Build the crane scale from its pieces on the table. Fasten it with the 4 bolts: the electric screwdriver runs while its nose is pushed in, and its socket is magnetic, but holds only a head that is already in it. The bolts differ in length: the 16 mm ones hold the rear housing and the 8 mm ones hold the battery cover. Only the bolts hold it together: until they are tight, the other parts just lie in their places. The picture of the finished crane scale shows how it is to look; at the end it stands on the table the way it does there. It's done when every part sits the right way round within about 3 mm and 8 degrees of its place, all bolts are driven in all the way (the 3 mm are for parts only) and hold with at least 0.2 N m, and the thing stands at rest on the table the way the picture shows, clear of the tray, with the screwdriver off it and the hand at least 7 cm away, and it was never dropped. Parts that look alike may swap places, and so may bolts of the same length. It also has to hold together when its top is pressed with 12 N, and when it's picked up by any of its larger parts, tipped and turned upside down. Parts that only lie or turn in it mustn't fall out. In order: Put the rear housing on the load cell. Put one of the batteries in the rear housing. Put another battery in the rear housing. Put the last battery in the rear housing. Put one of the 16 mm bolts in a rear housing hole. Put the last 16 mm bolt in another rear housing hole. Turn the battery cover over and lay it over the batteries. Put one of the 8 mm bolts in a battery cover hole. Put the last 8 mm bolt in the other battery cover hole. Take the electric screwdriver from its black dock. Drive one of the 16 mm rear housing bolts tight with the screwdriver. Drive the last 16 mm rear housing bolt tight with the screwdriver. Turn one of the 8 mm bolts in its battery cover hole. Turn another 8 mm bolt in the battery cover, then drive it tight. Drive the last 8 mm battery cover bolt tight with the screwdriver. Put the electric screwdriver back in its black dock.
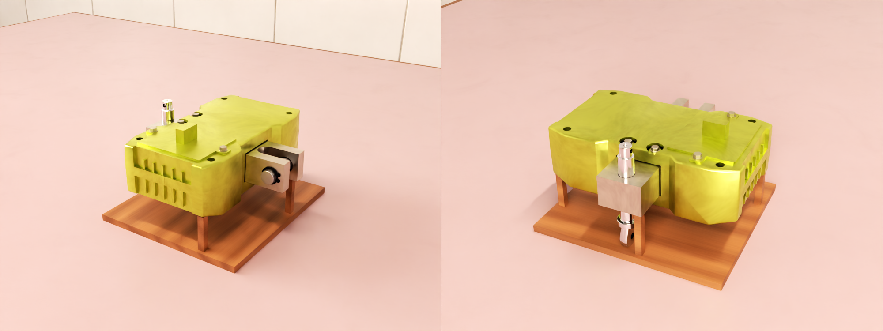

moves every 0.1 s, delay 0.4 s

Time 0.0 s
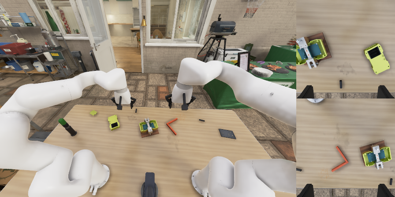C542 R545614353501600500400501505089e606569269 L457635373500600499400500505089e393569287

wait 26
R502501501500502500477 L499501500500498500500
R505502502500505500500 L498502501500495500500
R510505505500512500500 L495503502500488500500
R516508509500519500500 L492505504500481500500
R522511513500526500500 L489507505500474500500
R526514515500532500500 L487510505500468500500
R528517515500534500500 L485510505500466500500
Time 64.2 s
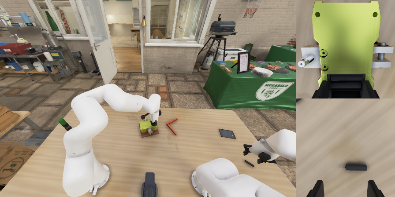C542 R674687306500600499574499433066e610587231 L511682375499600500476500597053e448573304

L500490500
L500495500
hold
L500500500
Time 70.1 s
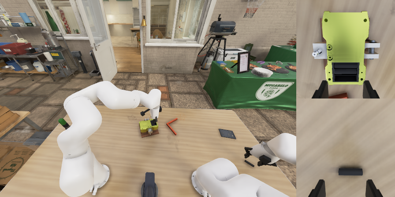C542 R677693303500600499573499432062e613587232 L511672375499600500476500597053e444571302

R500505500
hold
hold
R500500500500500500476
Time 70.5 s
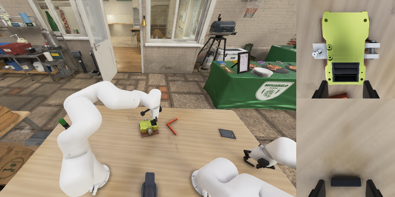C542 R678700302500600499573500431062e617589232 L511672375499600500476500597053e444571302

hold
hold
hold
hold
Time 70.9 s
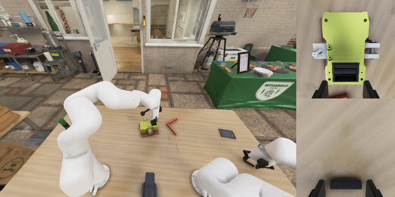C542 R678701302500600499573499431062e617589233 L511672375499600500476500597053e444571302

hold
hold
hold
hold
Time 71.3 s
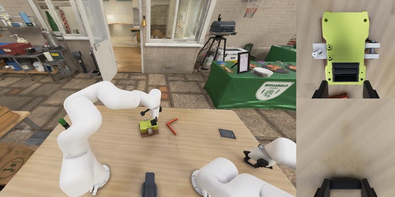C542 R678701302500600499573499431048e617589233 L511672375499600500476500597053e444571302

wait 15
R500498499 L499499500
R500495499 L496497501500500500512
R499490504500499500500 L489494505500501500500
R496485511500496500500 L479491509500503500500
R493482519500492500500 L468491513500504500500
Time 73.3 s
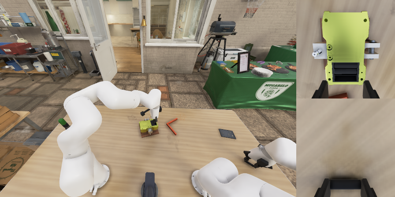C542 R678701302500600499573499431047e617589233 L511672375499600500476500597053e444571302

R488481527500488500500e503499503 L460492517500506499500
R483483535500484500500 L454495518499507500500
R481486538499482500500 L453495519500507500500
R478488541500481500500 L452497519500507500500
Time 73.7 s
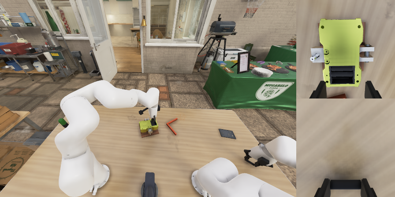C542 R678697304500600499574499433047e616588233 L506670377499600500478500598063e442570301

R475489542500481500500 L449500519500507500500
R473491541500481501500e516501515 L449501518500507500500
R473491540500481500500 L448501517500507500500
R472492539500481500500 L448502516500507501500
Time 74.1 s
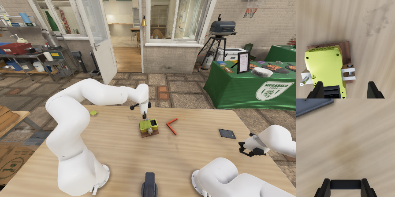C542 R671690318501600499587499451047e618588235 L488667385500600500488500599065e434568300

R469491538500481500500e515501519 L449503515500506501500
R467492536500481500500 L450503515500507500500
R467492534501482500500 L451504514500507500500
R462492535501481500500 L451505514500507500500
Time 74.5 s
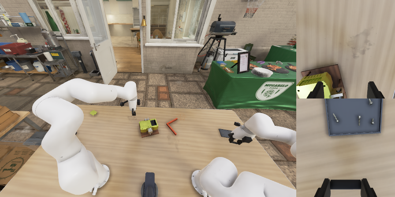C542 R660685335500600499597499477047e625587242 L466667392500600500499500600065e428567300

R459494532500481500500 L451504514500506500500
R457495530500481500500e511500527 L450503514500506500500
R458494529500481501500 L451503514500507500500
R457493527500481501500 L451504513500507500500
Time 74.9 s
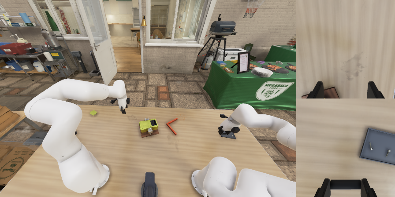C542 R647682351501600500600499505047e630587251 L444669398499600500509501600065e426567302

R453492526500481500500 L449504513501506500500
R452494523500481500500e503499530 L449504512500506500500
R452494522501481500500 L450504512500507500500e502509521
R450494520500481500500 L448505512500507501500
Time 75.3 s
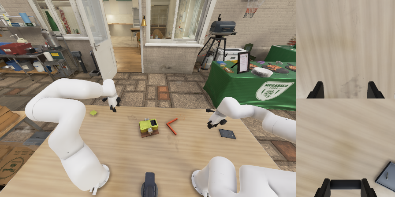C542 R629679364501600500594499533047e634587263 L423670404500600499519501598065e426568307

R449493518500481500500 L448507511501507501500
R450494515500481500500e496500531 L449508511501507500500
R450495512501482500500 L449509510500506500500
R448496511501481501500 L448510510500506500500
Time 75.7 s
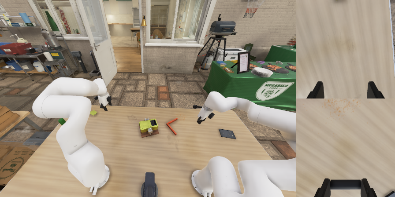C542 R609677374501600500581500558047e636586276 L402672410500600499529501596065e426571314

R448496508500481501500e490501531 L449511509500507500500
R450497505500482500500 L454511508500507500500
R447496504500482500500 L458512506501506500500
R446497502500481500500e485502530 L466515504501504500500
